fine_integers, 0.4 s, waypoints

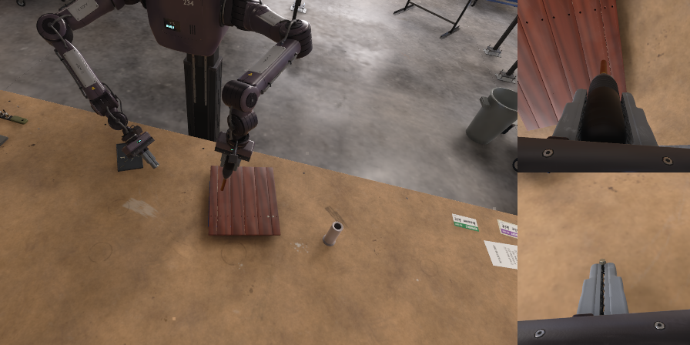R 487 -1 38, 25 70 -66, 95 -31 3, 2. L 560 311 235, -4 -13 -99, 2 -99 13, 33. Base. Camera 1228 452 1038, -64 -4 -77, -21 97 12
48708,-141,3819,-20231,-14867,-9326,155,55964,31138,23450,30059,295,-598,3340,0,0,0

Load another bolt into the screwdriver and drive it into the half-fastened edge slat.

50402,3452,4226,-18696,-13058,-11235,0,54514,22042,23578,29216,-1419,-767,50,4,20,1
